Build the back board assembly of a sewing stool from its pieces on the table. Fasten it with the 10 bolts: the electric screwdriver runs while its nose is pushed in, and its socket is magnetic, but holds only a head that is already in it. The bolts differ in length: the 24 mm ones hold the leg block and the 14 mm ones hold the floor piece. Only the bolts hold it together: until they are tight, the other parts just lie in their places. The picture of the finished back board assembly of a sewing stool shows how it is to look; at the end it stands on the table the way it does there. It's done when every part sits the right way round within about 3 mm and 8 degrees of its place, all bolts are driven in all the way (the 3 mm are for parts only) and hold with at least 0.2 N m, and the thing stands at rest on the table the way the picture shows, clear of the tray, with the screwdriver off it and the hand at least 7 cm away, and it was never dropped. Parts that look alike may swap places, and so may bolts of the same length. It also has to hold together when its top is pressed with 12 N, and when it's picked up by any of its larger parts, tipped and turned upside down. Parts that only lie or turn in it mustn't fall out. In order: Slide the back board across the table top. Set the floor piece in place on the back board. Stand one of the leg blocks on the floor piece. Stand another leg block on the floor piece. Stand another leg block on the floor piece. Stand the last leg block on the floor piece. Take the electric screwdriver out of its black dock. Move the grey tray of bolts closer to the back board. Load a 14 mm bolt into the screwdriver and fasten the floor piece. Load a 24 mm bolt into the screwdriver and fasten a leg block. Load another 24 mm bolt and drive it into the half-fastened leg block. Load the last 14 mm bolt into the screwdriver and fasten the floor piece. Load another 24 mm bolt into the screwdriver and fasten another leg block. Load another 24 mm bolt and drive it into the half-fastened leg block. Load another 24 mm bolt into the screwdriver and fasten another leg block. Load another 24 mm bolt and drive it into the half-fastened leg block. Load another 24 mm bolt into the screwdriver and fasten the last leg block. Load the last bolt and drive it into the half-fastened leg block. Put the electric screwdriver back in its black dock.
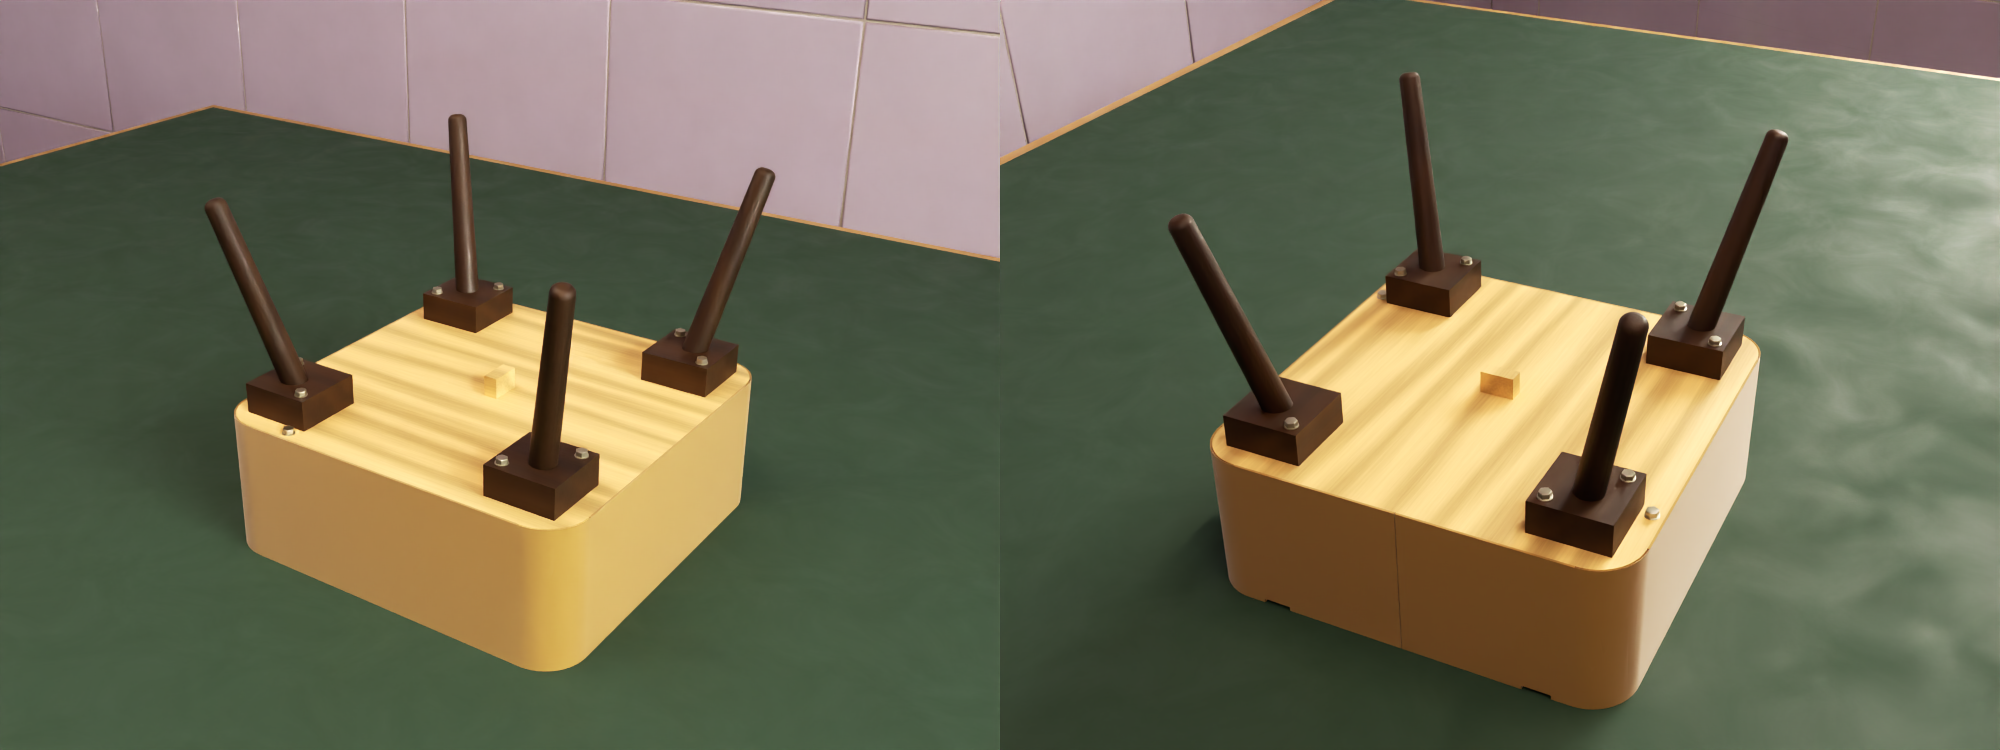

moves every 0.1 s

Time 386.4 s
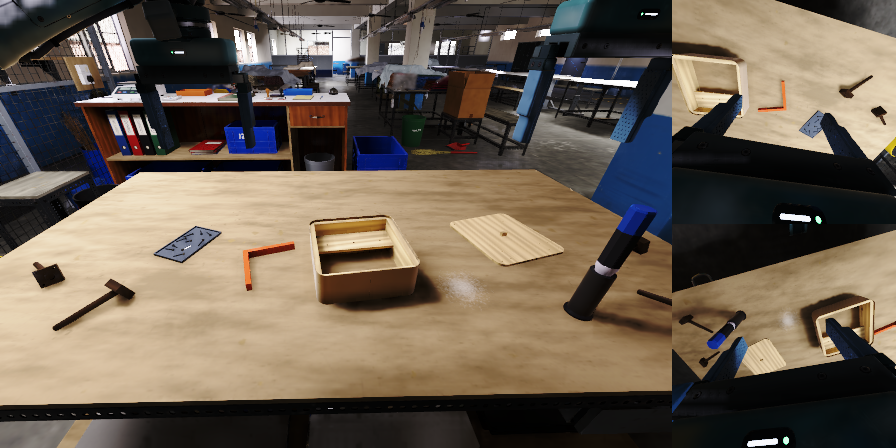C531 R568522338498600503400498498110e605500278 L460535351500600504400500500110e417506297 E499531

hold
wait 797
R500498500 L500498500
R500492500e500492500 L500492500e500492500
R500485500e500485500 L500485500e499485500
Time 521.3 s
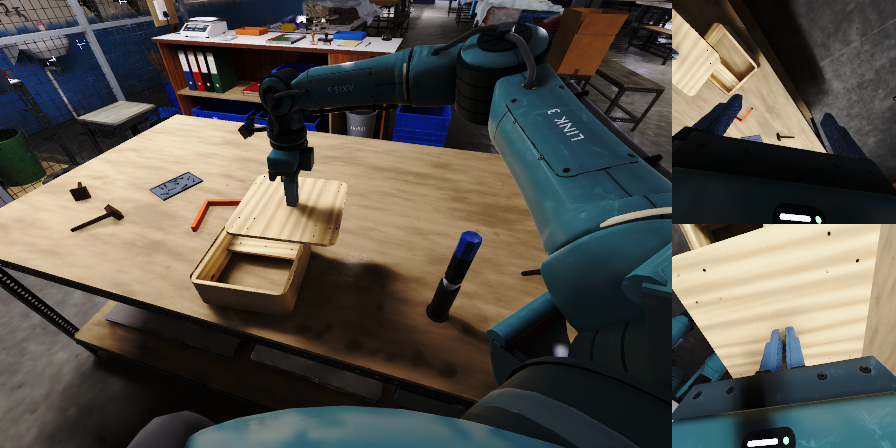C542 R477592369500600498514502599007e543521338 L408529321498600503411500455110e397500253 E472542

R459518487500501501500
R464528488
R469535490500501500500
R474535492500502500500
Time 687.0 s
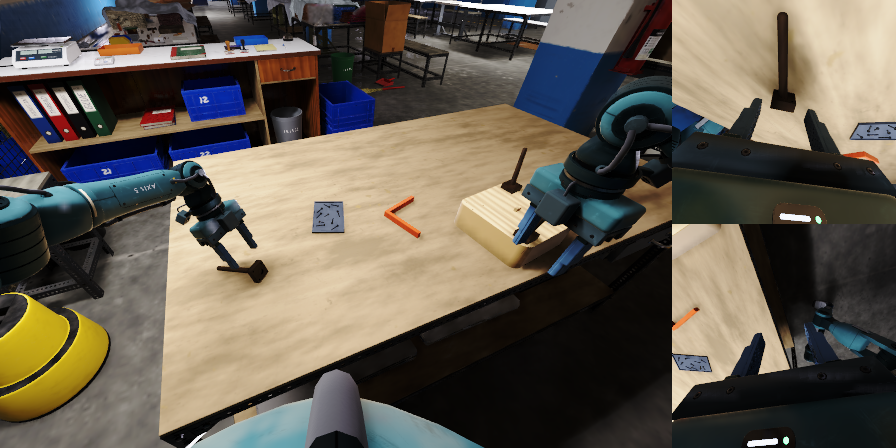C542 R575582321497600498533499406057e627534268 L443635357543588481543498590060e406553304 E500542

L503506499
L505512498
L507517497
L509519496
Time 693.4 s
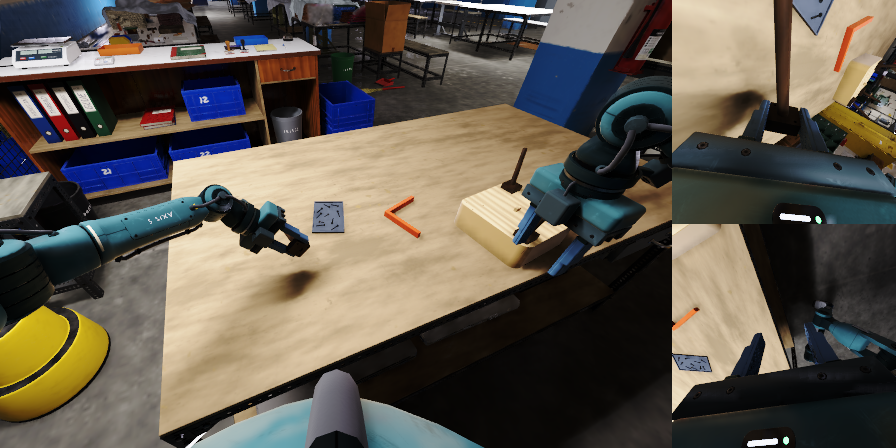C542 R575582321497600498533499406057e627534268 L481631371574567509566425511039e403564299 E500542

L529492507531514492500
L528491506532513494500
L528490507532512495500
L528491507533511496500
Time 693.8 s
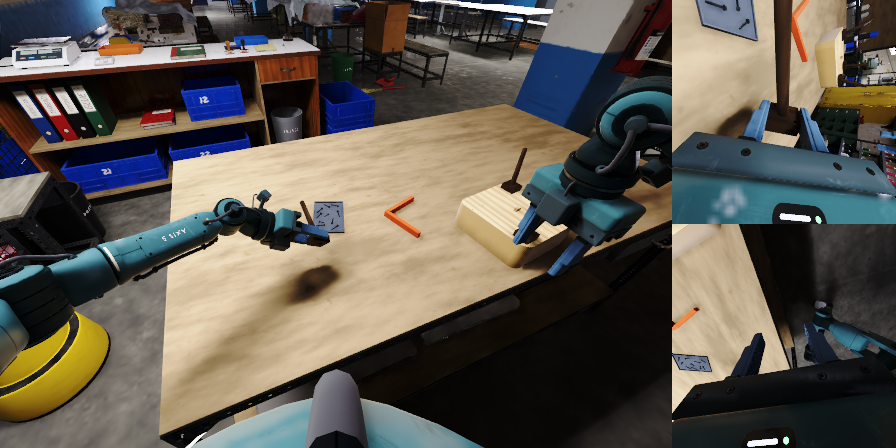C542 R575582321497600498533499406057e628534268 L495625377583552523556427462039e405573296 E500542

L528492507534509496500
L528492507534507497500
L528493507535506498500
L528492507535504499500
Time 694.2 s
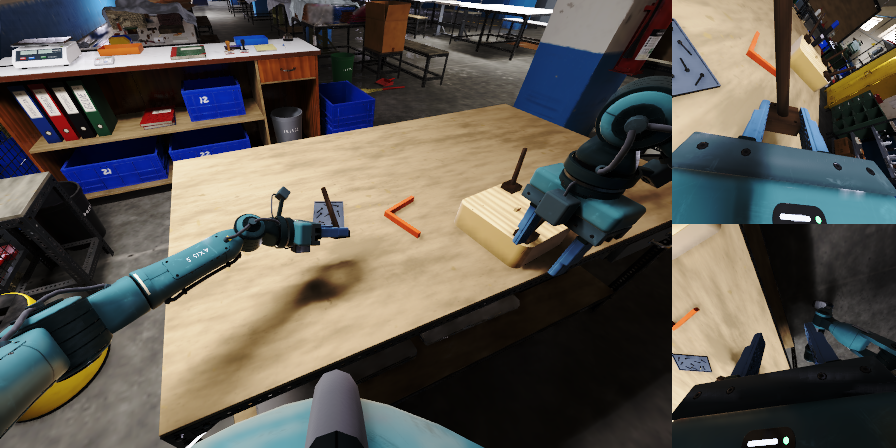C542 R575582321497600498533499406057e627534268 L508617383587533536548455425039e413584292 E500542

L527492507535502500500
L525491507532501501500
L521493505528500502500
L516495504521500501500
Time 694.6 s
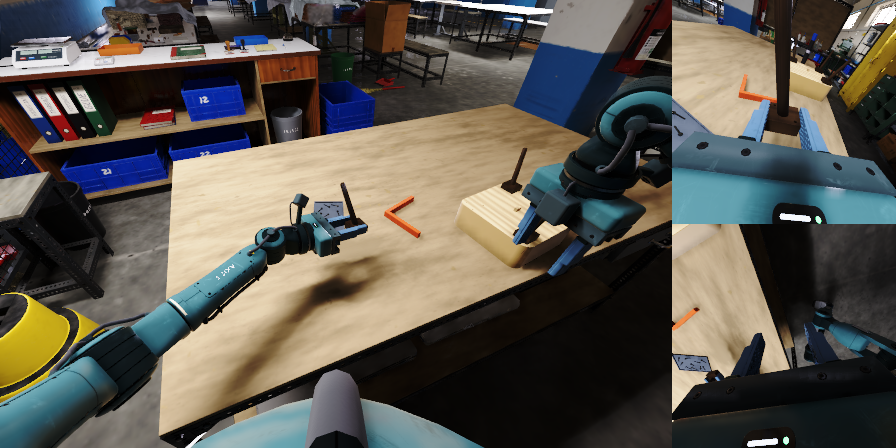C542 R575582321497600498533499406057e627534268 L518610385587515546547493412039e426595288 E500542

L510497502513500501500
L505498501507500500500
hold
hold
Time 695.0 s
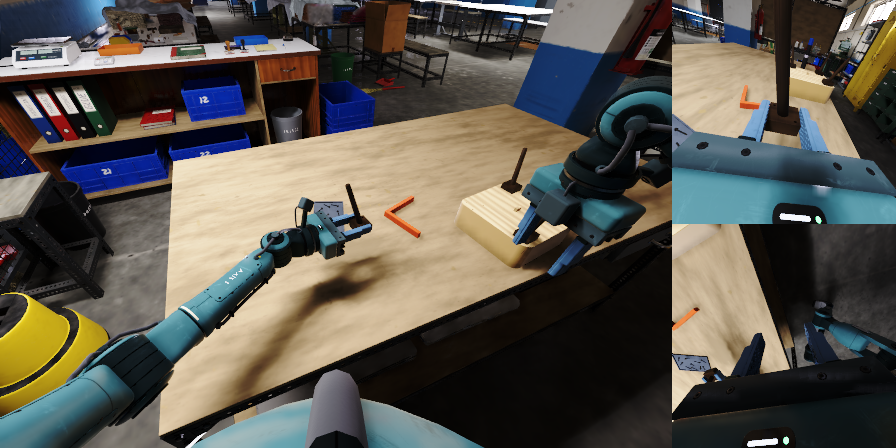C542 R575582321497600498533499406057e627534268 L520609386587511547547501412039e431598286 E500542

hold
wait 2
B501497500
B503493500
B504490500
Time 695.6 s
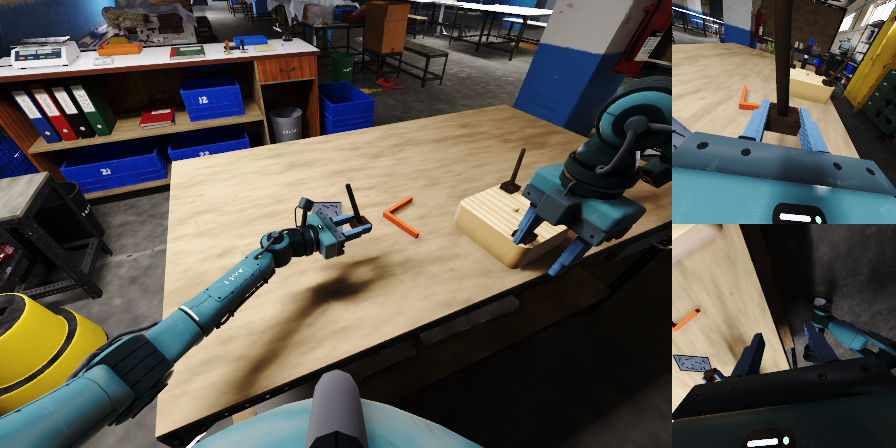C542 R575582321497600498533499406057e627534267 L520609386587511547547501412039e431598286 E500542

B506486500
B507482500
B508479500
B509476500
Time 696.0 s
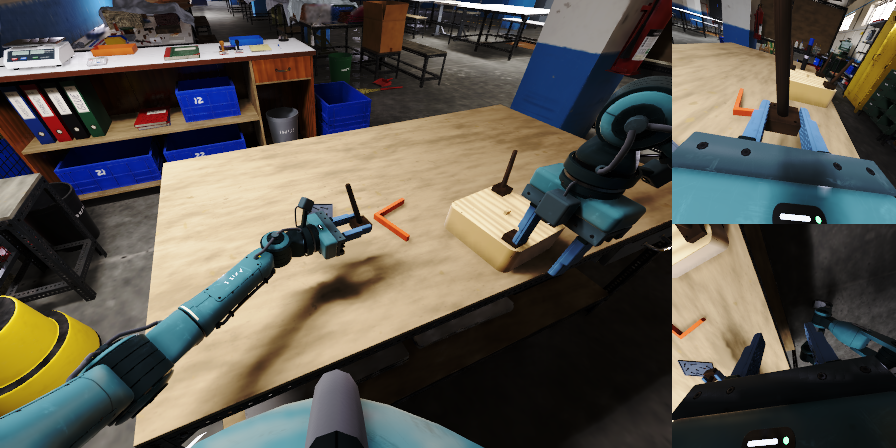C542 R575582321497600498533499406057e626534267 L520609386587511547547501412039e430598286 E500542

B511473500
L500500500 B512471500
B513469500
B514467500
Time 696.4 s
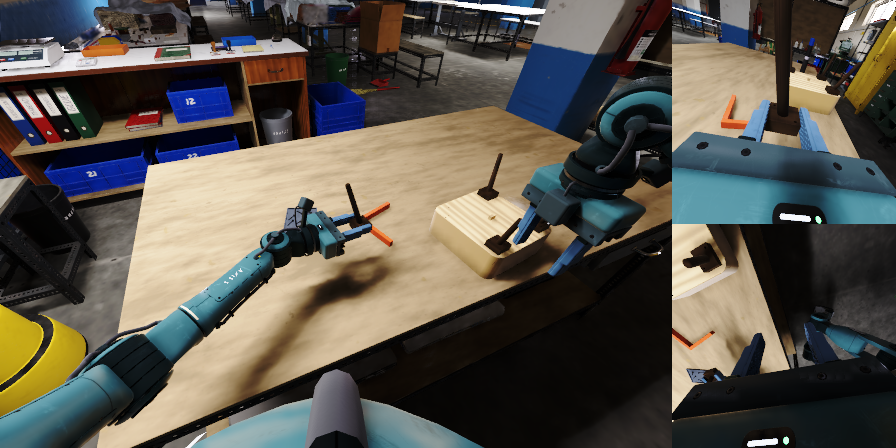C542 R575582321497600498533499406057e626534267 L520609386587511547547501412039e429598285 E500542

B514465500
B515463500
R501500500 B515462500
B515462500
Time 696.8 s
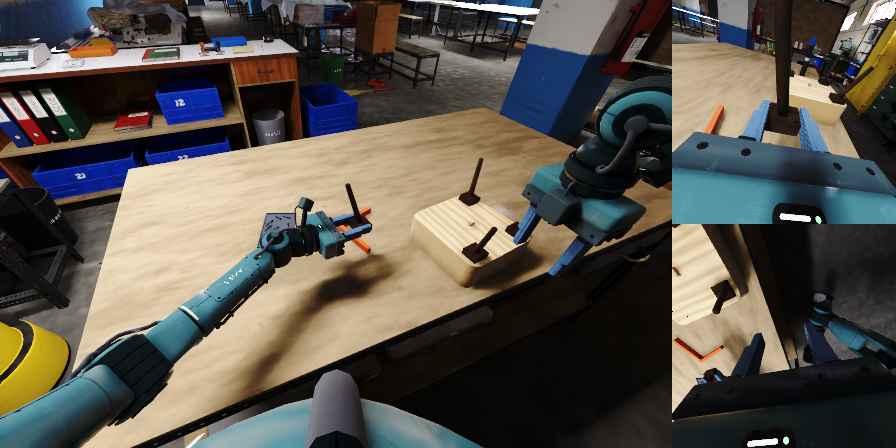C542 R575582321497600498533499406057e625534267 L520609386587511547547501412039e429598285 E500542

B515462500
B515462500
B516462500
B515463500
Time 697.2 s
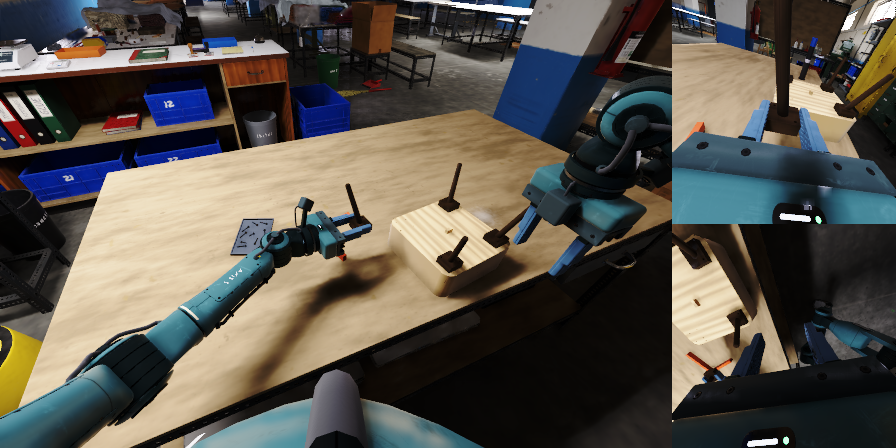C542 R575582321497600498533499406057e625534267 L520609386587511547547501412039e429598285 E500542

B514465500
B513467500
B513468500
B512470500
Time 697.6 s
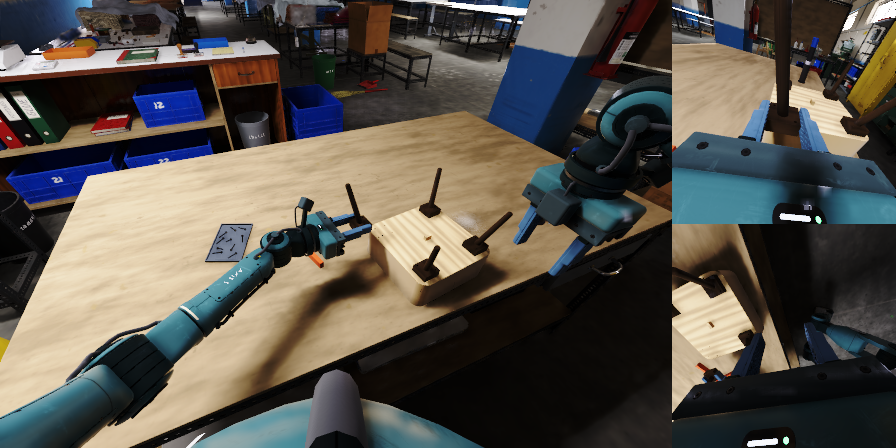C542 R575582321497600498533499406057e626534267 L520609386587511547547501412039e430598285 E500542

B511473500
B510476500
B509479500
B507483500
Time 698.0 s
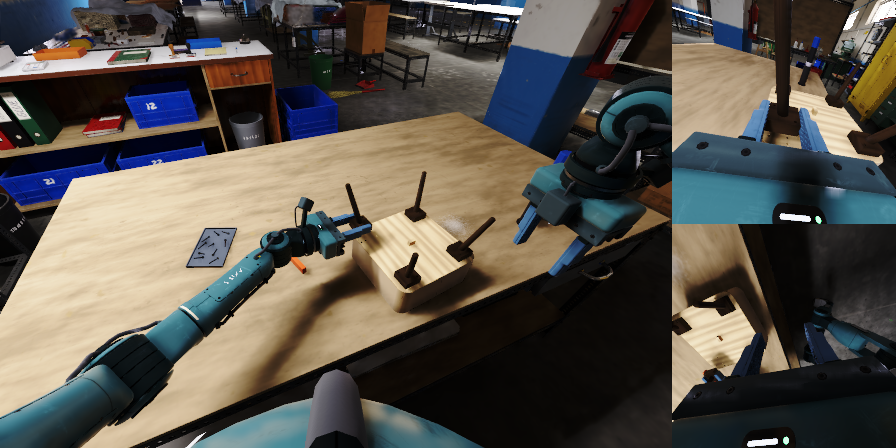C542 R575582321497600498533499406057e626534267 L520609386587511547547501412039e430598286 E500542

B505486500
B504489500
B503493500
hold
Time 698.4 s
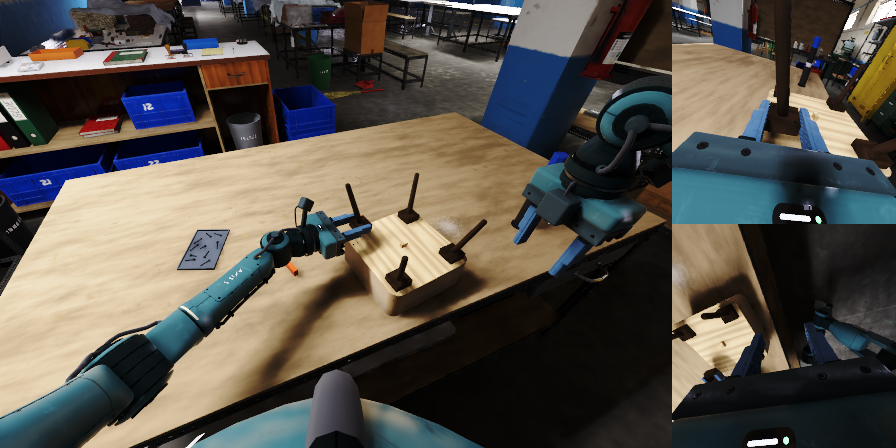C542 R575582321497600498533499406057e627534267 L520609386587511547547501412039e431598286 E500542

hold
hold
hold
hold
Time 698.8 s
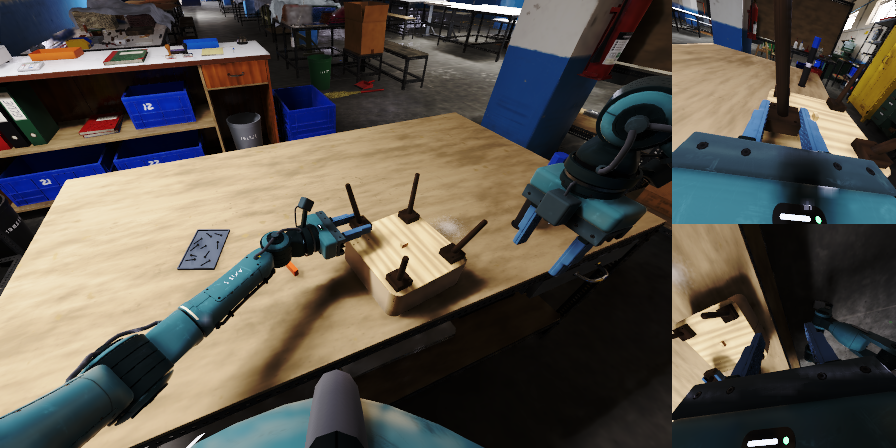C542 R575582321497600498533499406057e627534267 L520609386587511547547501412039e431598286 E500542

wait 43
L500501500
L499504500
L499507500
L499509500
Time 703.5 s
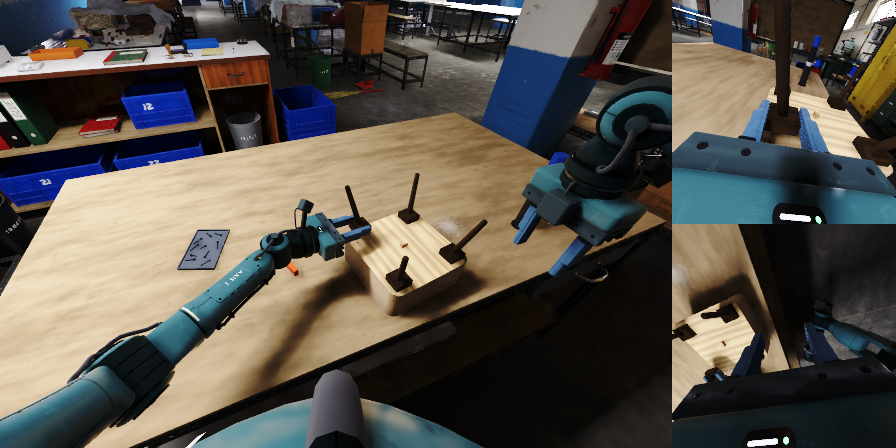C542 R575582321497600498533499406057e628534268 L520610386587511547547501412039e432598286 E500542

L499509499
L498508499
L499506500
hold
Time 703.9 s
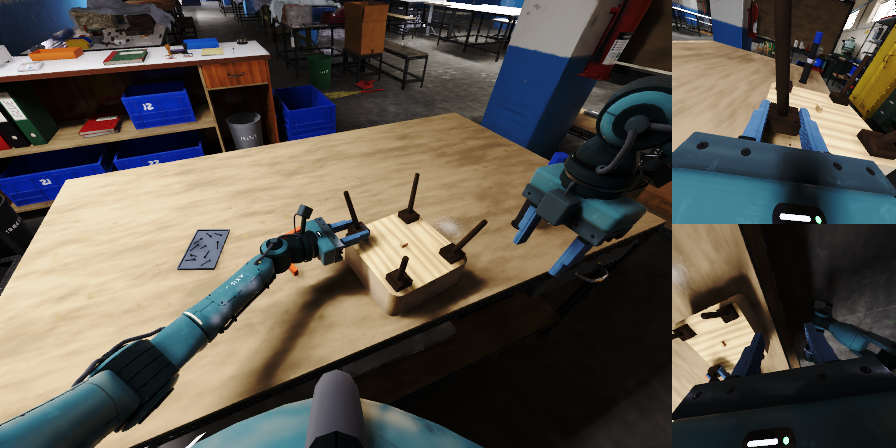C542 R575582321497600498533499406057e628534268 L519614386587511547547501412039e433599285 E500542

hold
hold
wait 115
L500502500
L501505499
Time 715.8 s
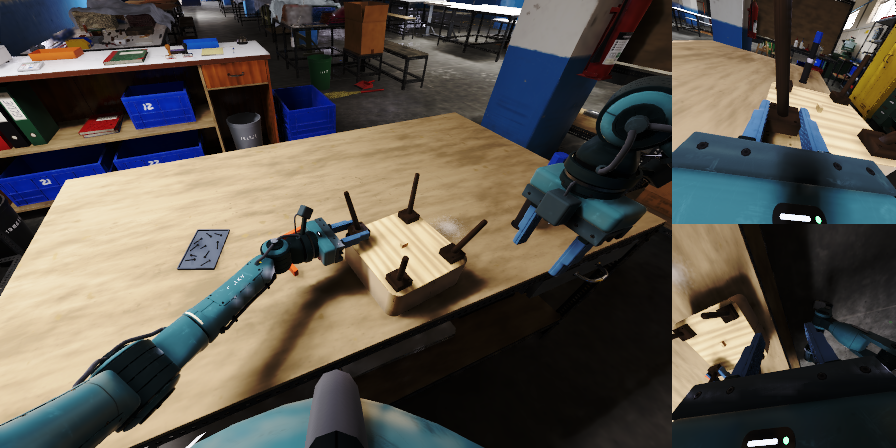C542 R575582321497600498533499406057e628534268 L519614386587511547547501412039e434599285 E500542

L501506499
L500505500
L499504500
L499503500
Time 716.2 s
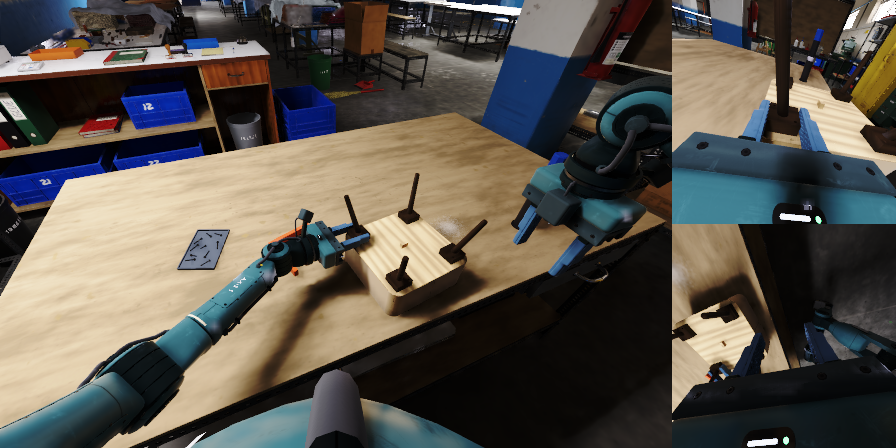C542 R575582321497600498533499406057e628534268 L519616385588511547547501412039e435600284 E500542

L500502501
hold
hold
L499502500
L499503499
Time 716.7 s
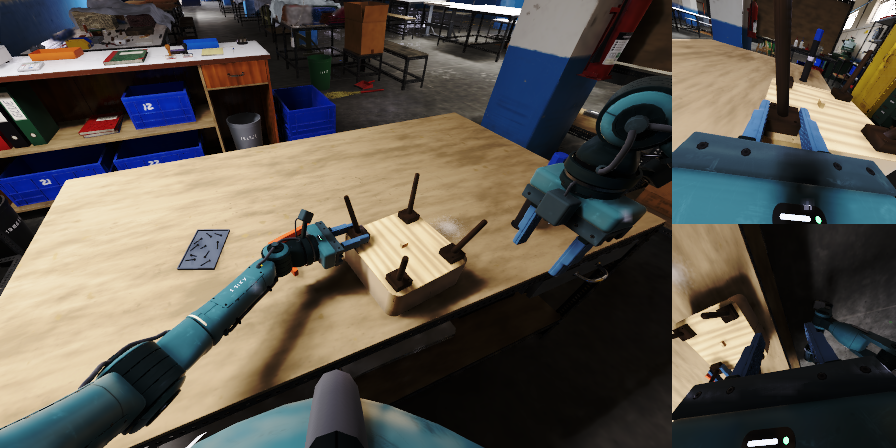C542 R575582321497600498533499406057e628534268 L519616385588511547547501412039e435600284 E500542

L500503499
hold
L501503499
hold
L501503500
L500504500
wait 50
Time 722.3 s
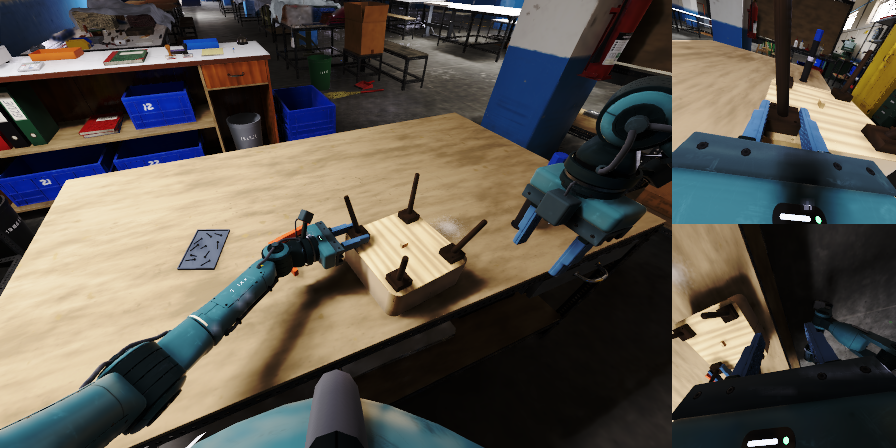C542 R575582321497600498533499406057e628534268 L519616386587510547547501412039e436600284 E500542

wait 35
L500505499
hold
hold
hold
hold
hold
hold
hold
hold
hold
hold
hold
hold
hold
hold
hold
hold
hold
hold
hold
hold
hold
hold
hold
hold
hold
hold
hold
hold
hold
hold
hold
hold
L500504500
L501502500
L501501500
hold
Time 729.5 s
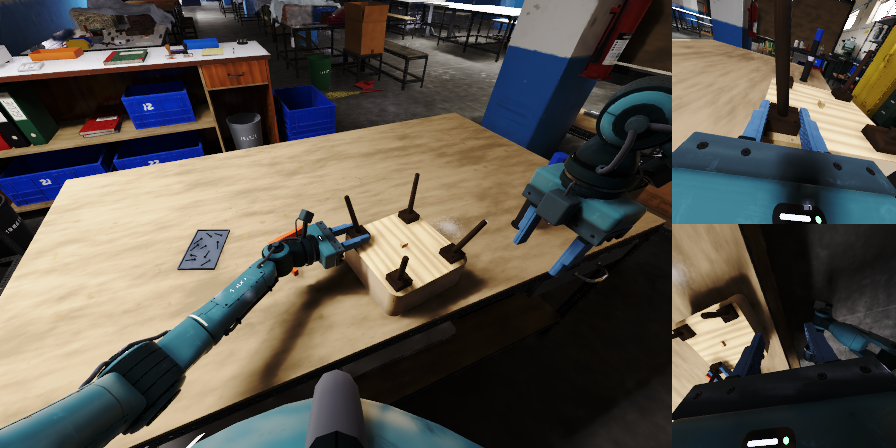C542 R575582321497600498533499406057e628534268 L520616385587511547547501412039e436600284 E500542

L501502501
L500501500
L499500499
hold
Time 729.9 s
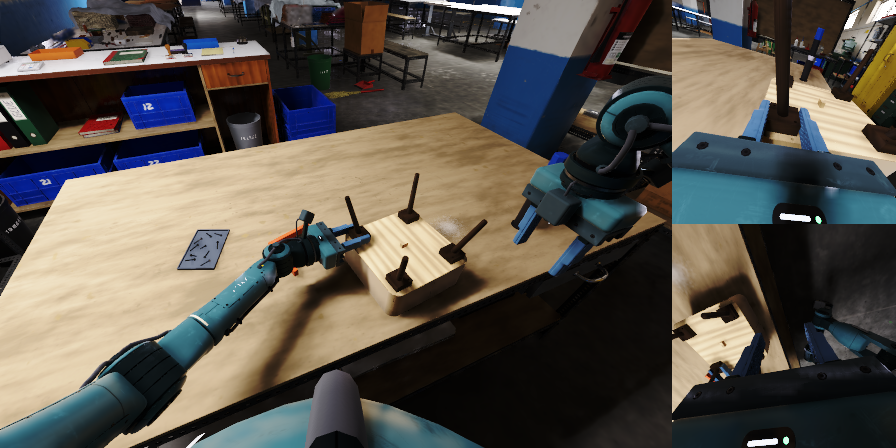C542 R575582321497600498533499406057e627534267 L520617385587511547548501412039e436600284 E500542

L500501499
hold
hold
L500501500
hold
hold
L499502500
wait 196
L499502500500500500516
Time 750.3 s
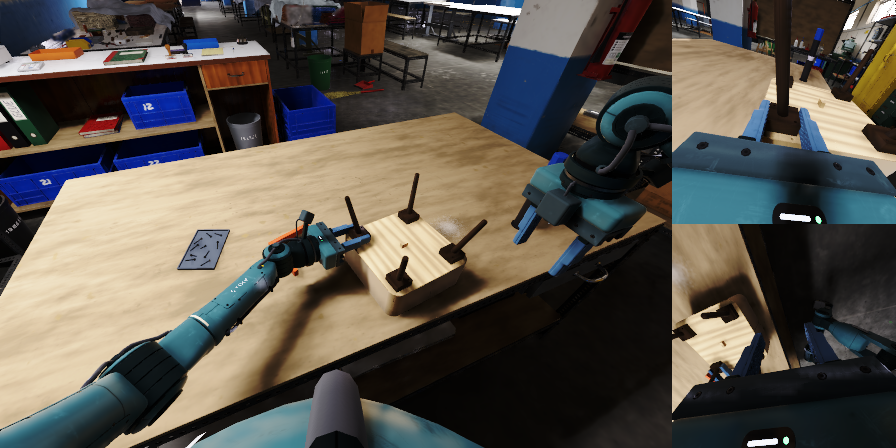C542 R575582321497600498533499406057e628534268 L520617386587511547547501412039e436600284 E500542

R499500502500497500500
R499499504500493500500 L500500500
R497498509500486500500 L500498499
R495498513500478500500
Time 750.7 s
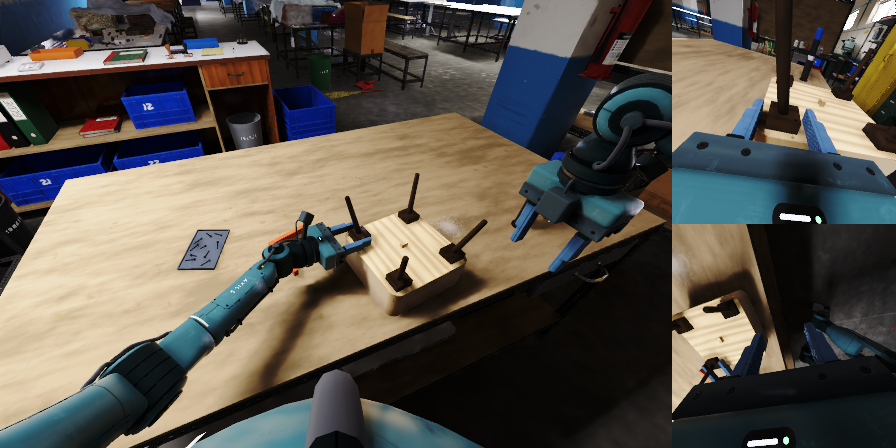C542 R575582323497600497544499410057e627534269 L520617385588511547547501412055e436600284 E500542

R492498517500471500500 L496499498
R491498520500466500500 L491498496
R491497522500465500500 L484497492500500501500
R491496522501464500500 L479496488499500501500
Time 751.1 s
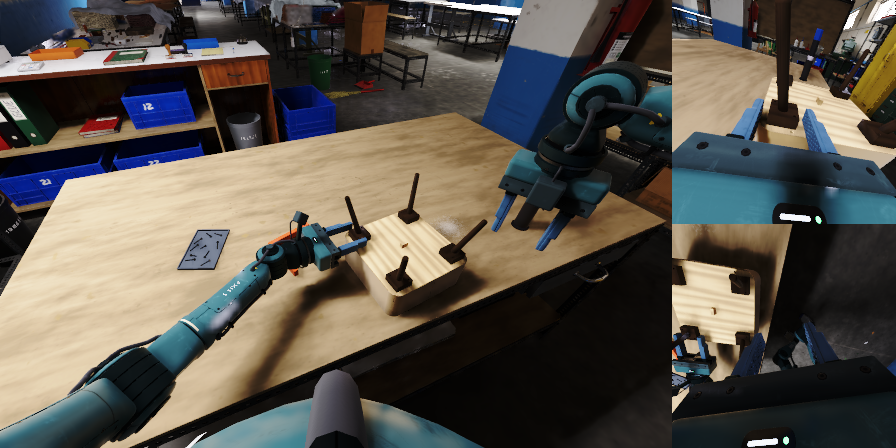C542 R573581331499600496581499441057e622534277 L516616383587511547548501412055e431601282 E500542

R491496521501464500500e487495518 L474494485498500504500
R491497521500463500500 L471491483497500508500
R491496522500463500500 L467487480495501513500
R492496522501464500500 L463484477493501517500
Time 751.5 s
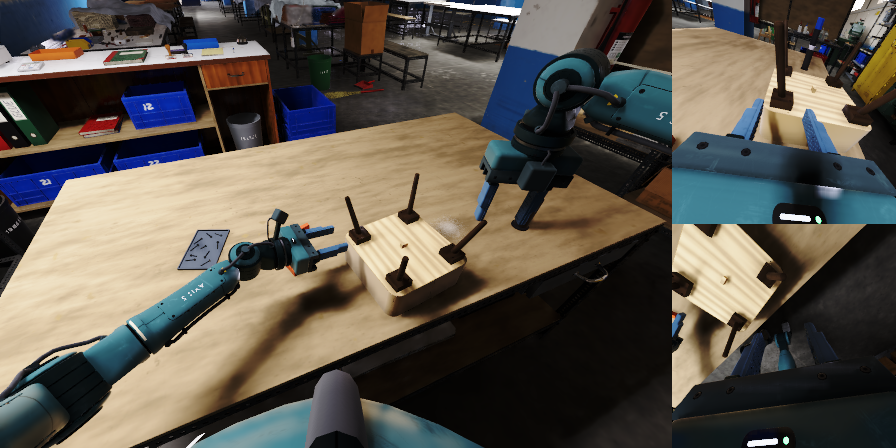C542 R570579341501600496600499492057e616532285 L503613376585524546547503412055e410595280 E500542

R493497521501464500500 L459483476491501520500
R493498520500464500500 L456484476490501521500
R492497521500463500500 L454483477490501521500
R492496521501463500500 L455482476490502522500
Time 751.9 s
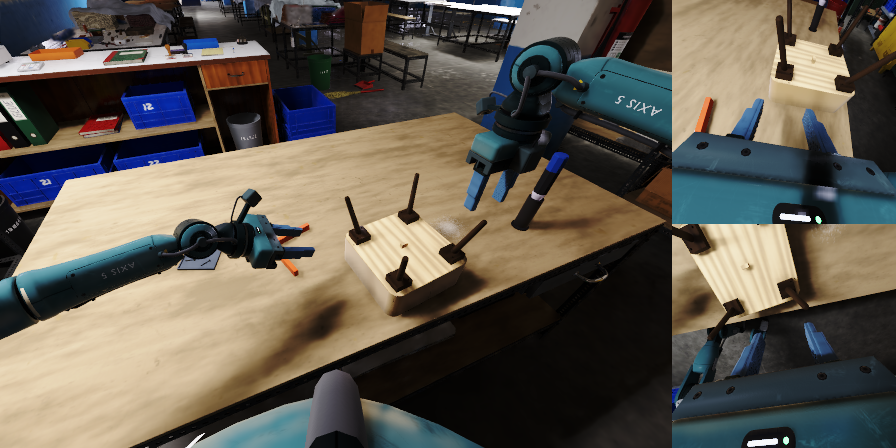C542 R568578351503600497589499545057e609532292 L485608365574554540545505411055e386568282 E500542

R492496520501464500500 L455481476490502522500
R492497521500464500500 L454481475490502522500
R491497522500464500500 L453481474490503522500
R491496521501464500500 L454480475490503521500
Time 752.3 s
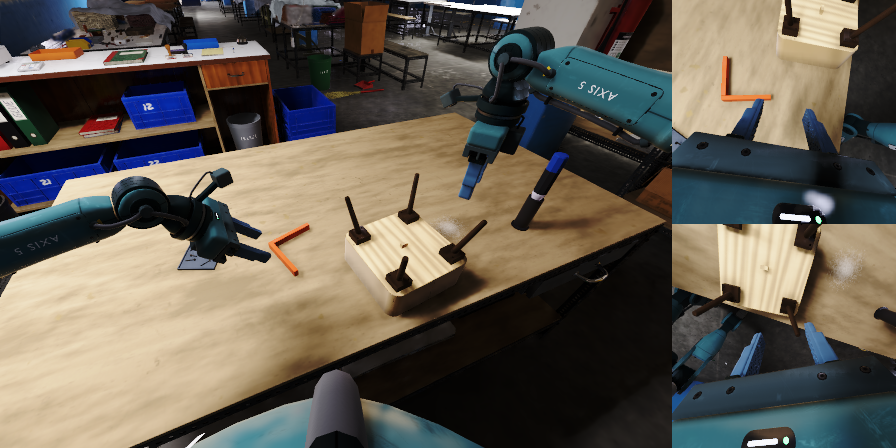C542 R565576361504600499552499585057e601532299 L464602354553580529541506409055e377554276 E500542

R492496521501463500500 L454479474490503521500
R492496521500463500500 L454478474489503522500
R492496519500466500500 L454478475489503522500
R492497517501470500500 L454478475489503521500
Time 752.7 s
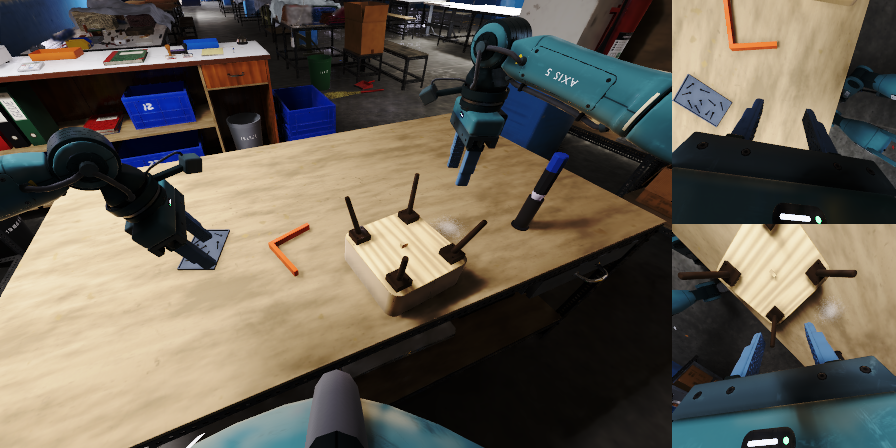C542 R562575372503600501501499600057e592531305 L443595342525596515537504407055e373545271 E500542

R494498512501478500500 L457479477489503519500
R496499508500486500500 L462481480490503517500
R498500505500493500500 L471485485492503513500
L481490490494502509500
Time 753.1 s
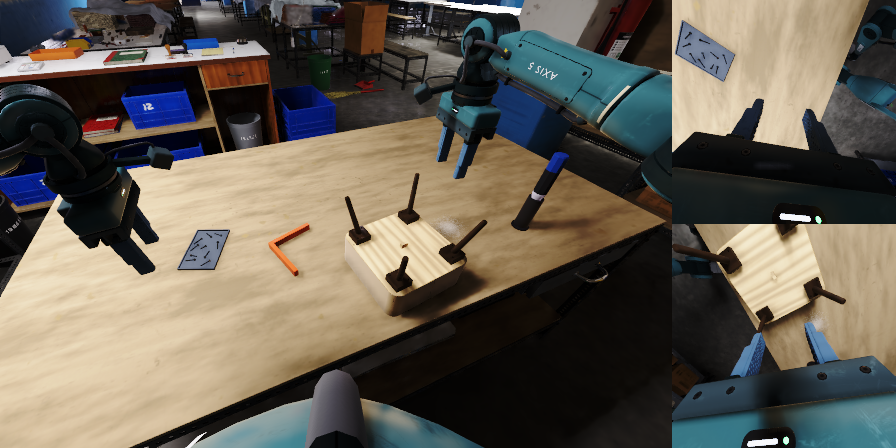C542 R559574376503600502477499597057e587530307 L426589332502600501533500406055e372541269 E500542

L490494495497501505500
hold
hold
hold
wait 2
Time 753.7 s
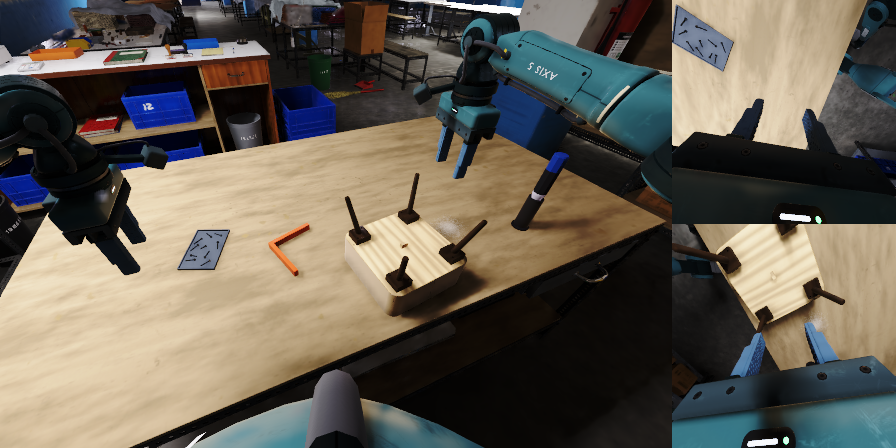C542 R559574377503600502477499597057e587530307 L423588331497600499532499405055e372541270 E500542

B501498500
B502494500
B504490500
B505486500
